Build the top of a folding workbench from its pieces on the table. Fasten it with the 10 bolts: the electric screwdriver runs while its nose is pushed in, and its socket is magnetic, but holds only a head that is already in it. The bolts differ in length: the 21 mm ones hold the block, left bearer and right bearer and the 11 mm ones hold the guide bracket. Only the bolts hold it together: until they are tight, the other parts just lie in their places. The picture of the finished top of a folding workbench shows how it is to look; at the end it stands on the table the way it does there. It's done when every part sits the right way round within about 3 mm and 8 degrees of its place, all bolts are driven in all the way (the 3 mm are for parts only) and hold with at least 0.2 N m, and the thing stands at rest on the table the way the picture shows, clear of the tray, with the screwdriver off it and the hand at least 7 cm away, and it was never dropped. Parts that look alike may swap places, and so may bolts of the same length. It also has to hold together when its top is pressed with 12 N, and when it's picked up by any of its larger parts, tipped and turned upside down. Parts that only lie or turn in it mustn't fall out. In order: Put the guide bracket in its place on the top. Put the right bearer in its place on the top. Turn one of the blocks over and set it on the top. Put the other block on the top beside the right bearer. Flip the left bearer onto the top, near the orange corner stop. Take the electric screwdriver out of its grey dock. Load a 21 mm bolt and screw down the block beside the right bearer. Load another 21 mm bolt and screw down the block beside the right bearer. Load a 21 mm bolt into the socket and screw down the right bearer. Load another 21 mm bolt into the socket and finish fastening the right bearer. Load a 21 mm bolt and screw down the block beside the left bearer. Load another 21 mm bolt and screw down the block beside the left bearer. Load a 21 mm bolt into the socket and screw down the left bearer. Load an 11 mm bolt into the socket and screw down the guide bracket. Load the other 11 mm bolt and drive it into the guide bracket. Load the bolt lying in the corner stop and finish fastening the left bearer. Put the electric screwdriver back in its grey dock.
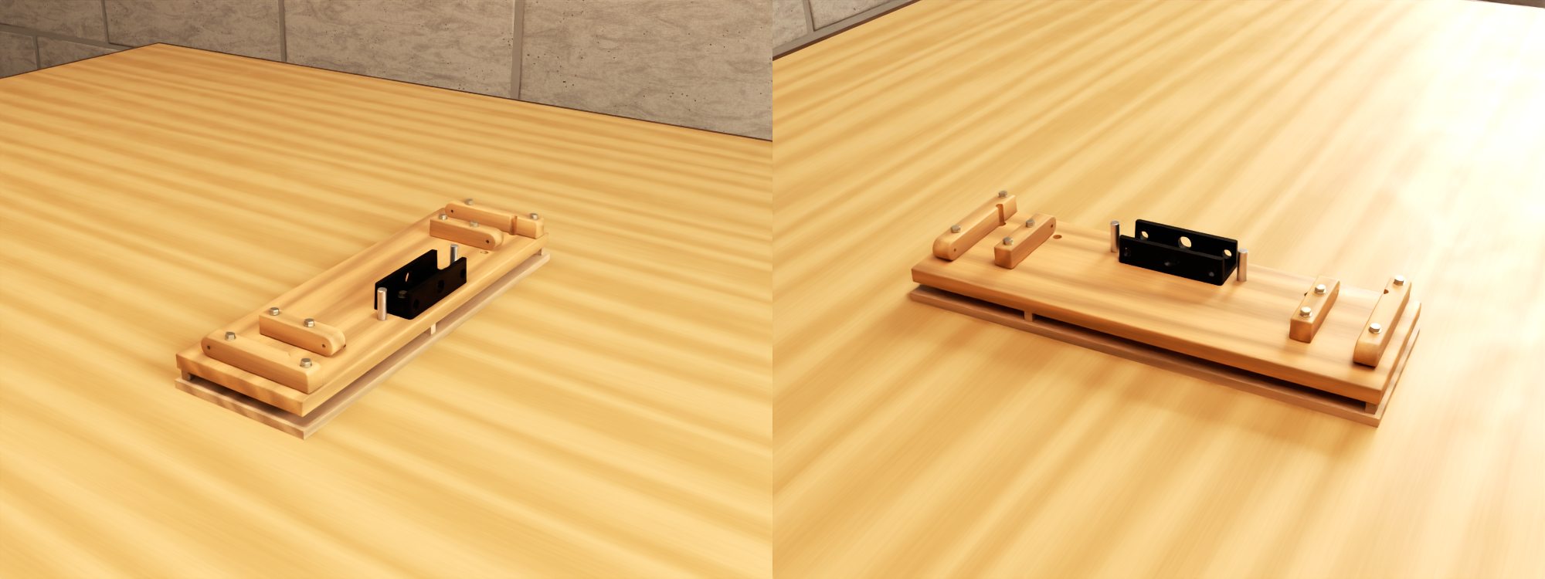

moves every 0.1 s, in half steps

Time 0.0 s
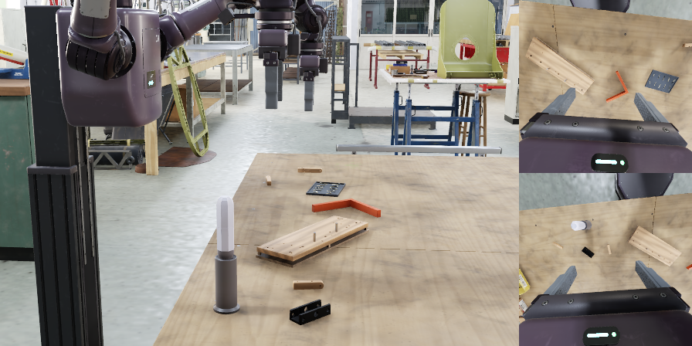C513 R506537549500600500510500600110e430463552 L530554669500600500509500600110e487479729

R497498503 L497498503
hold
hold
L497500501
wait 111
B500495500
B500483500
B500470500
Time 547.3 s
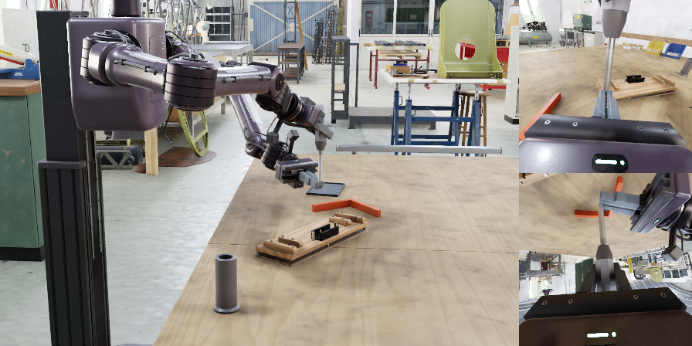C513 R541572673562554557432500573029e466529564 L538605669549519415413500450002e476544780

R491498503499464502500 L496496499500536500500
R491498501500466500500 L496496501500532500500
R493498502500472500500 L497498501500528500500
R497498501 L498496499
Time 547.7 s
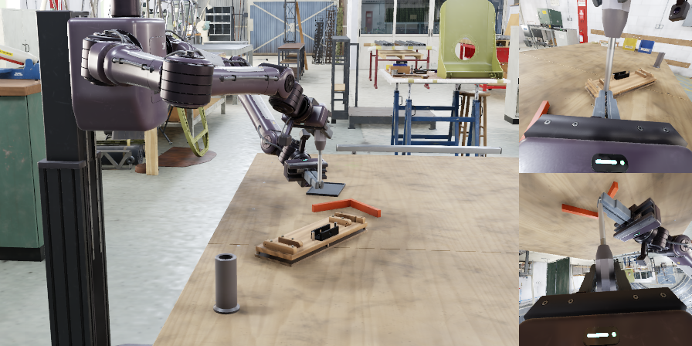C513 R540572673546554571416500554029e464528563 L538605669526519405404499474002e479541778

R499498502497504501500 L498496499500494500500
R502498501500520500500 L497496501499478497500
R501498498501530498500 L497496501499470497500
R501498496501532498500 L496496501500470500500
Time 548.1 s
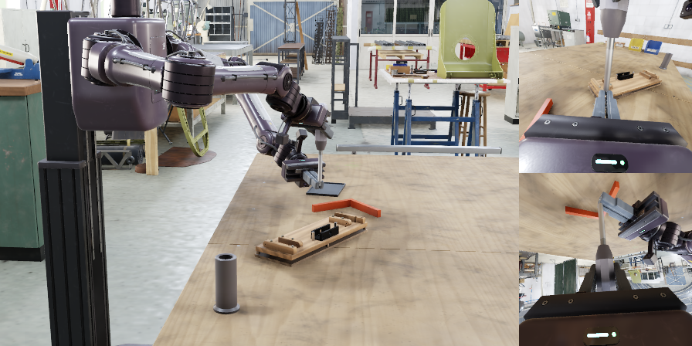C513 R541572673553555564423500564029e465528563 L538605669538519409408500462002e477542779

R501498496503528499500 L497496501500472500500
R501498496503518499500 L500498500498482499500
hold
L498498499
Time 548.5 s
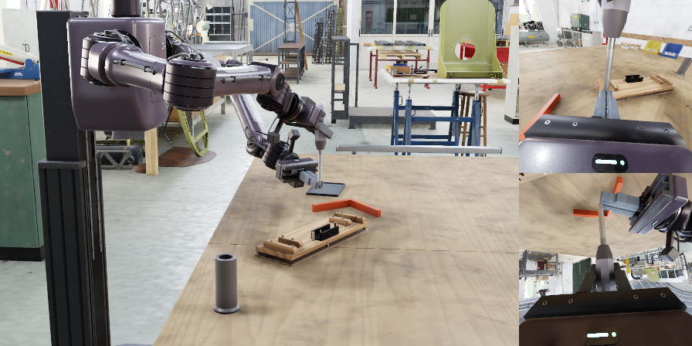C513 R541572672562554557433500574029e466529564 L538605669550519415414500449001e476544780

hold
hold
hold
hold
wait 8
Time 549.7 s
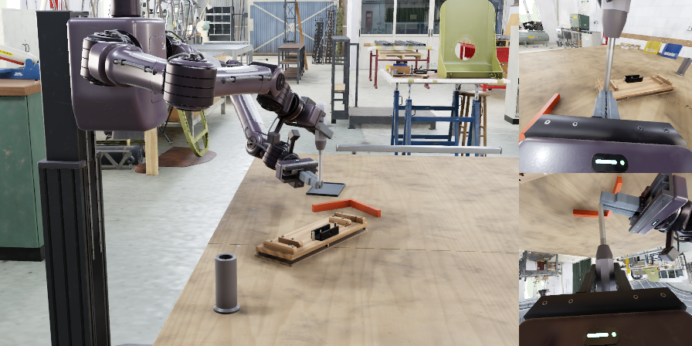C513 R541572672562554557433500574029e466529564 L538605669550518415414500449001e476544780

hold
hold
hold
hold
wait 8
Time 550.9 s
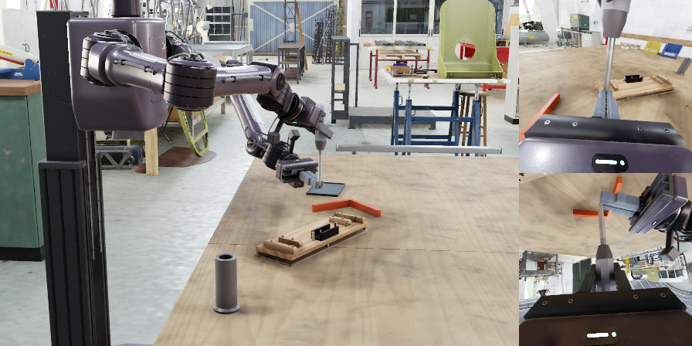C513 R541572672562554557433500574029e466529564 L538605669550518415414500449001e476544780

hold
L498498499500500500514
L498498499500500500512
hold
hold
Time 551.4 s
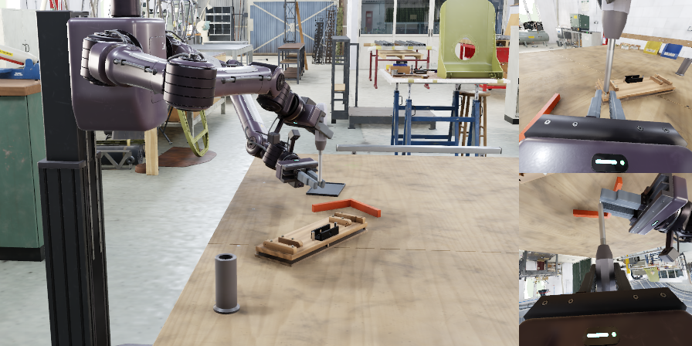C513 R541572672562554557432500574029e466529564 L538605669550518415414499449013e476544780

R499498497500500500500
R502496486 L491498508
R507494471e489490488 L485496521
R505496449 L482492538e483484522
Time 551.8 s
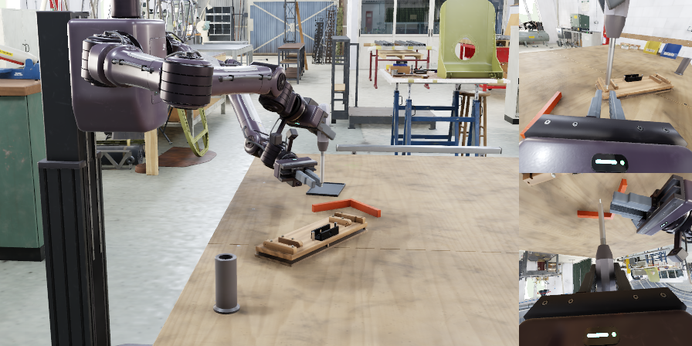C513 R543572668562554557432500574029e464528563 L536605673550519415414499449013e474544782

R503500430 L482490551
R500504412500498500500 L489492557
R497510401500496500500 L492500558
R500510398 L499498550
